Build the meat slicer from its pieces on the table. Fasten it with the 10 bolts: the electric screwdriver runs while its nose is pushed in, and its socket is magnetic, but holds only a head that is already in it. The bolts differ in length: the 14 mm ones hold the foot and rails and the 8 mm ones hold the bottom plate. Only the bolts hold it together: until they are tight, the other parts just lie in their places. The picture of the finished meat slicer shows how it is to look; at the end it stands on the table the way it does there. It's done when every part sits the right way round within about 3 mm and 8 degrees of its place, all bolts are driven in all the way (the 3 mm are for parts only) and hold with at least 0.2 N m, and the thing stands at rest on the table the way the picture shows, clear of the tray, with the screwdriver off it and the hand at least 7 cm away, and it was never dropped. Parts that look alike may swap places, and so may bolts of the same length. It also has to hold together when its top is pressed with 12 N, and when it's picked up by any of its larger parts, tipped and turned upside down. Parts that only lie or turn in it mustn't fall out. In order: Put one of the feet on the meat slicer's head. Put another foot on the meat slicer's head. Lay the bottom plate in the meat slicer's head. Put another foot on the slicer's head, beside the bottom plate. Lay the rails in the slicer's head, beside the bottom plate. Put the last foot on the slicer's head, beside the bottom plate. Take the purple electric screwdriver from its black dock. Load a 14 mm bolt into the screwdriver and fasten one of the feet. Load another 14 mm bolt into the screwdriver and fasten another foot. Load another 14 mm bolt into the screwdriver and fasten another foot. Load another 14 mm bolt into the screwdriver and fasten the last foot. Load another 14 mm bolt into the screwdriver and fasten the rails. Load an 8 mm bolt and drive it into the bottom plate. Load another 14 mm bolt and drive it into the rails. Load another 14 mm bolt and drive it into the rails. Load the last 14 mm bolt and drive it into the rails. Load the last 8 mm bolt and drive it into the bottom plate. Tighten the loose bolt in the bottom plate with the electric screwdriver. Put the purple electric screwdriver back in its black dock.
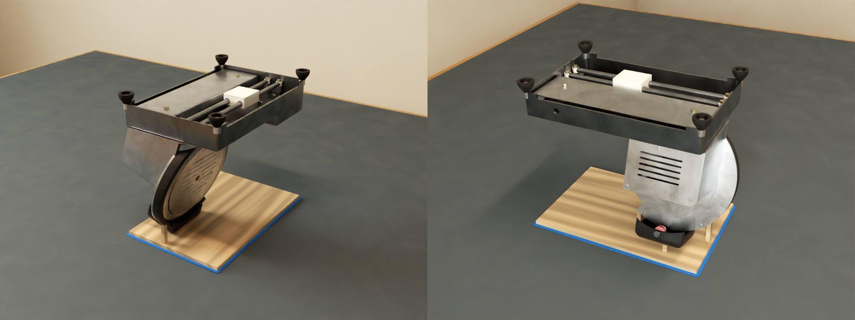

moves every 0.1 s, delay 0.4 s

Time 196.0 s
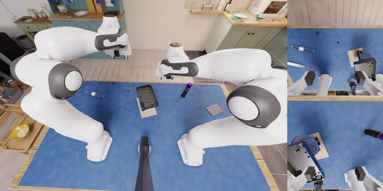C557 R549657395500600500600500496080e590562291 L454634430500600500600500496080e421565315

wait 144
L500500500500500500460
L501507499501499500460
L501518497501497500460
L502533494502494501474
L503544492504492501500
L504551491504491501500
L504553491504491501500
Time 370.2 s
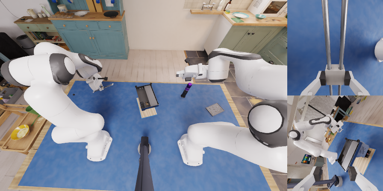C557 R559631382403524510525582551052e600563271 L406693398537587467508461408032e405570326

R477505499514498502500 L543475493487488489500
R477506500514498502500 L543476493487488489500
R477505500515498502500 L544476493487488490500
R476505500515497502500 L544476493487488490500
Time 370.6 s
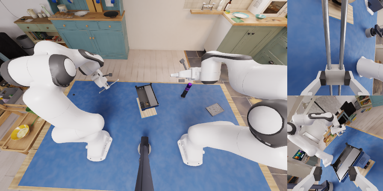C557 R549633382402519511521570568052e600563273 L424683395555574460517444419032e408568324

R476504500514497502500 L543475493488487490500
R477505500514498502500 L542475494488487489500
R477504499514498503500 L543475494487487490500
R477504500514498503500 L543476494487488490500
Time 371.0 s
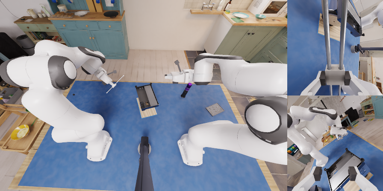C557 R539636382402514510516555582052e599562277 L441674392570558459522427435032e411567321

R476504500514498502500 L542476493488488490500
R476503500514498502500 L542476493488487490500
R477503500514497502500 L542475494487487490500
R477503500514497502500 L543476494487487490500
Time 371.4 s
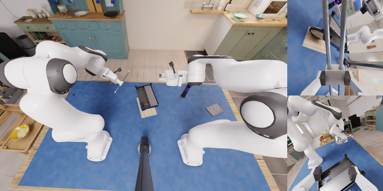C557 R530637382401509509511536592052e597562282 L459663389584540464521414453032e414565316

R477502500514498502500 L542476494488487490500
R478501501511499502500 L542476494488487490500
R479501501506499501500 L541476494488487491500
R481501501 L534480495490489492500
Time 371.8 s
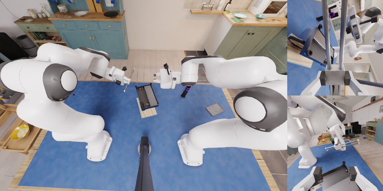C557 R520639382400504506507516598052e594562288 L476654386594523474516405473032e417564309

R483499500501500500500 L526485496493491494500
R489500500 L515492498495495496500
hold
hold
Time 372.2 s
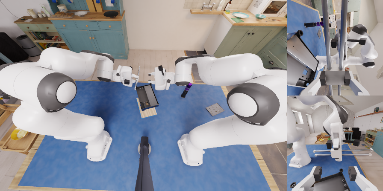C557 R510639382400501504504501600052e591562293 L494644384599507488506400492032e421563301

hold
hold
hold
hold
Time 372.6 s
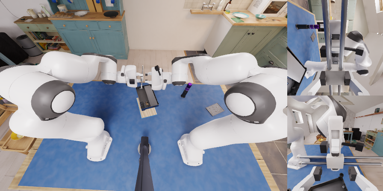C557 R505639382400501504504500600052e590563295 L501640383600500496500400500032e423562297

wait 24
R498500500
R494501500499501501500
R490501501
R489501500
R491500500
R494501500
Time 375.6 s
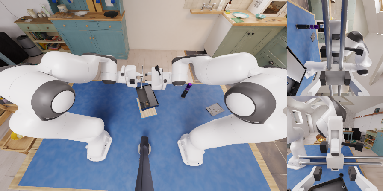C557 R505639382400501504504500600052e590562295 L501640383600500496500400500032e422562297

R497500501500500500480
R499500500
hold
hold
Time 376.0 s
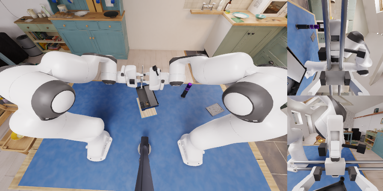C557 R501640383400500505505501600052e589563296 L501640383600500496500400500032e423562297

hold
R500500500500500500493
R500500500500500500504
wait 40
L500499500500500500515
hold
hold
hold
R502499500 L498501500
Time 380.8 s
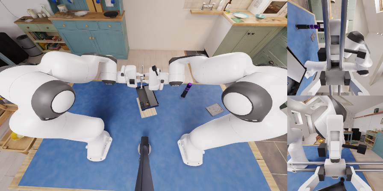C557 R501640383400500505505501600038e588563296 L501640383600500496500400500032e422562297

R510499500 L489501500
R518500500500500499500 L478501501500500501500
R519502498501499493500 L466502502501500504500
R515504496502498488500 L459506502502501507500
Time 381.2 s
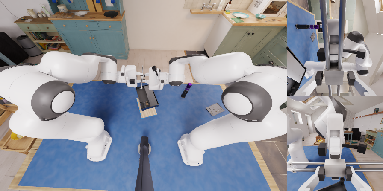C557 R501640383400500505505501600038e588563296 L501639383600500496500400500047e422562297

R510507494502497484500 L452511504502502510500
R507511492502497481500 L449515505502502512491
R503513490502497480500 L447517506502502513500
R500513490503497481500 L447519506502503513500
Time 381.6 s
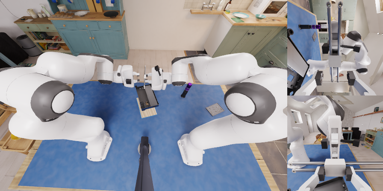C557 R506640382400504504504501600038e590562294 L493640383600502496502400500047e422562295

R497514490502497481500 L447520506502503513500
R496514490502497481500 L447521506502502514500
R496514490502497481500 L447521507502502514500
R495513490503498481500 L448522507502502513500
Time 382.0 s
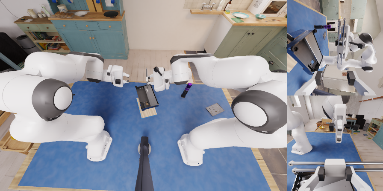C557 R510644379404528501500497600038e592562287 L472645385598518495518402496043e420562293

R495512490503498481500 L448522507502502513500
R494513490503497481500 L447522506502502513500
R495514491502497481500 L447522506502502514500
R495513490502497481500 L447523507502502514500
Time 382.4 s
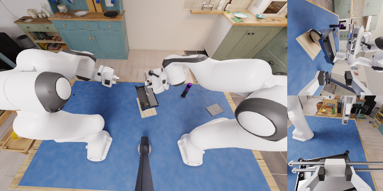C557 R509650375415553498494495600038e591562284 L450654387593536493536407493038e417562297

R496513491502497481500 L447522507502503514500
R496514491502497481500 L447522507502502513500
R496515492502497481500 L447522507502502513500
R496514492503497481500 L447522507502502514500
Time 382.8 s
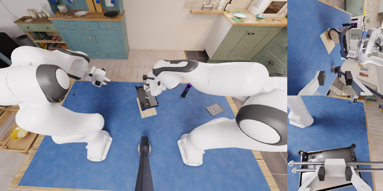C557 R507656371432574497489494599038e589562282 L428663390585553493552415489038e413562303

R497514493503497481500 L447522507502502514500
R498514493503497482500 L447521507502502514500
R499516494502497482500 L446522506502502513500
R499515495502497482500 L447522507502501513500
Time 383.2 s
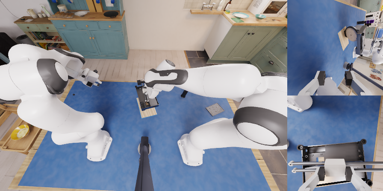C557 R505662368455589497484495599038e586562283 L407672393573567492566426485038e407564309

R500514498502497483500 L447522507502501514500
R500513499502498486500 L447521507502502514500
R500514500501499492500 L446521507502502514500
R500513500 L447522507502502514500
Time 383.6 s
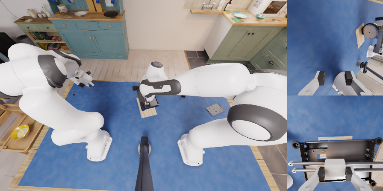C557 R504668365480598499478497598038e583563287 L385680395559580493578440480038e402566316

R501509500 L447522507503502514500
L447523507503501513500
L447524506502501513500
L447525506502502514500
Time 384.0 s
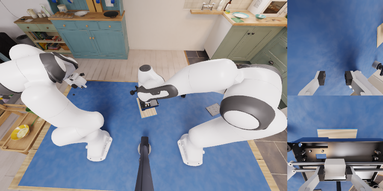C557 R504674364500600501475499597038e580564294 L363689398544590494587456477038e396570323

L449527507503502514500
L452531507503501514500
L459536506502501514500
L467539504502502512500
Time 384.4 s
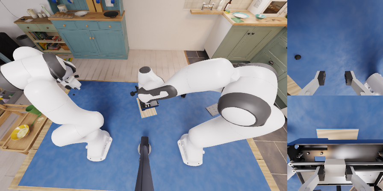C557 R504676364500600501475499597038e579564296 L341698401527596496593473474038e389576331

L481534503502502509500
L493526501
L500514502
hold
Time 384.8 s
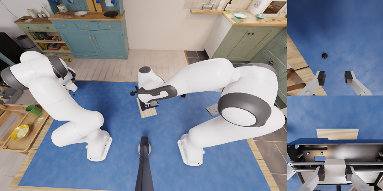C557 R504676364500600501475499597038e579564296 L321710403508600498595492471038e382585340

L500500501
hold
Le509501507
hold
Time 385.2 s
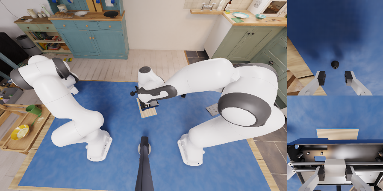C557 R504676364500600501475499597038e579564296 L316721404501600499595499470038e379592345

hold
L499500499
hold
hold
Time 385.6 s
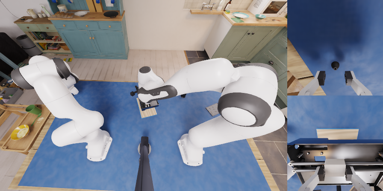C557 R504676364500600501475499597038e580564296 L316721404500600500595500470038e380592346

hold
hold
hold
hold
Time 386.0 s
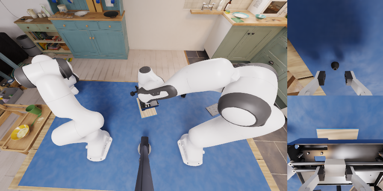C557 R504676364500600501475499597038e579564296 L317721404500600500595500470038e381592347

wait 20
L500501500
R499501499 L500506500
R500502499499500500500 L500511499500500501500
R500504499 L500512499
R500504500500500500500 L500508500
R500504500502500500500 L499505500
R500504501 L499504500
R500504501502500501500 L500503500
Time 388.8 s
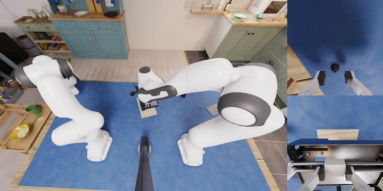C557 R504677364500600501475499597038e579564296 L317723404500600500595500470038e381593348

R500503500
R500501498 L500500500
R500500498
R500500499
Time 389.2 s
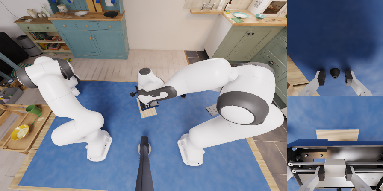C557 R504678364500600502475498597038e579564297 L316726404499600500595501470038e380595349

R501501499498500499500
hold
R500501499498500499500
R500501500
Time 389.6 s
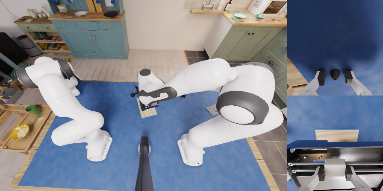C557 R504679364499600503475497597038e579564297 L317726404499600500595501470038e380595349

hold
hold
R500500500
hold
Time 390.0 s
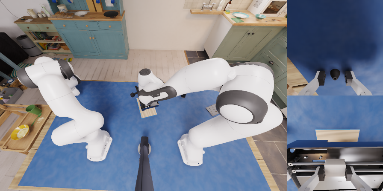C557 R504680364500600502475498597038e579564298 L317726404499600500595501470038e380595349

hold
Le490499492
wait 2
L502500501
hold
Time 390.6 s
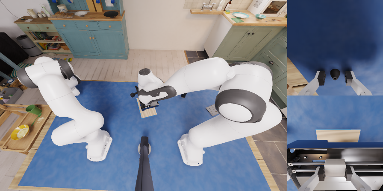C557 R504680364500600501475499597038e579564298 L317726404499600500595501470038e380595349

hold
L500501500
hold
hold
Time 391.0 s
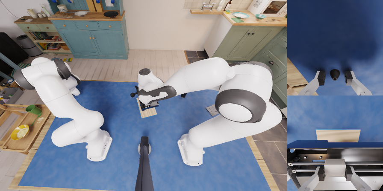C557 R504680364500600501475499597038e579564298 L317726404499600500595501470038e377595347

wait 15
L500500500500500500477
R500500500
R500501500
hold
R500502500
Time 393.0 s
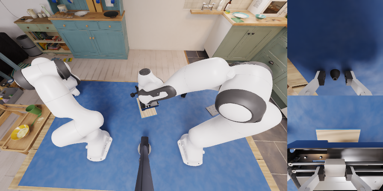C557 R504680364500600501475499597038e579564298 L317727404499600500595501470038e377595347

hold
R499502500 L500500500500500500495
hold
R500502500
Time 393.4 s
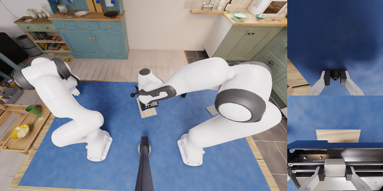C557 R504680364500600500475500597038e579565299 L317727404499600500595501470019e377595347

hold
R501502500
hold
R500502500500499500500
hold
R500501500500500500500
hold
R500501500500501500500
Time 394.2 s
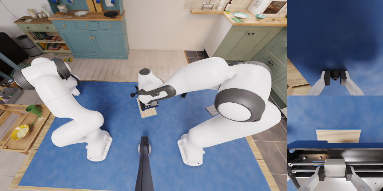C557 R504680364500600500475500597038e579565299 L317727404499600500595501470018e377595347

hold
hold
R500501500500500500500
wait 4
Le491499493
hold
hold
R500501500 L501500501
hold
hold
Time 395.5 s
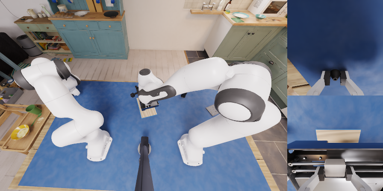C557 R504681364500600500475500597038e579565299 L317727404499600500595501470018e376595346

hold
hold
hold
hold
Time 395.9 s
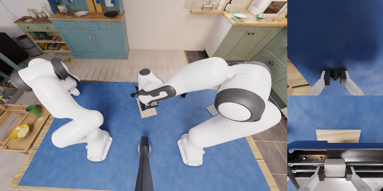C557 R504681364500600500475500597038e579565299 L317727404499600500595501470018e375595345

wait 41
R500500500
hold
hold
R500500500500500500514
R500500500500500500510
hold
hold
R500498500 L500496500
R500493500 L501487500500499499500
R500489500500501501500 L506476499499499497500
R499489500500501503500 L519467498497499494500
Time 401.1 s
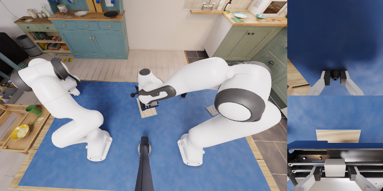C557 R504681364500600500475500597051e579565299 L317727404499600500595501470018e375595345

R499491500499502505500 L533464497496499492500
R500491501498504508500 L544466497496498491500
R500490502498505511485 L549472495495498490500
R501490503498505512500 L552475495495499490500
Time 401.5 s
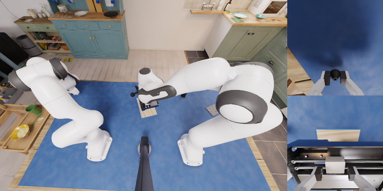C557 R504678364500600500475500597048e579564297 L318722404501600500596499471018e377592343

R500490504498505512500 L553477495495499490500
R501491505497505512500 L553478495495498490500
R501491506497505512500 L554479496495498490500
R502491506498506512500 L554479495495499490500
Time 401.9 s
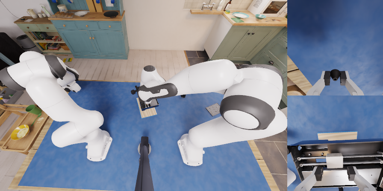C557 R504674364489599498480499598044e581563293 L334708402513599495595486474018e384581336

R502491506498506512500 L555480495495499490500
R502491506498505512500 L555480495495498490500
R501491507498505512500 L554480495495498490500
R502492507498505513500 L554480495495499490500
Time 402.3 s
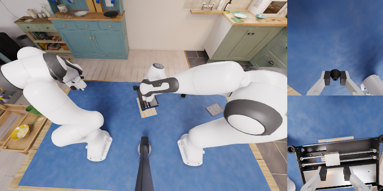C557 R504670366471596496487500599033e582563289 L355699400526596489593472478018e393574329

R502493507497505513500 L554480495495499490500
R502492507497506512500 L555480495496498489500
R502492508497506512500 L554479495496498489500
R503492508498505512500 L554480495496498490500
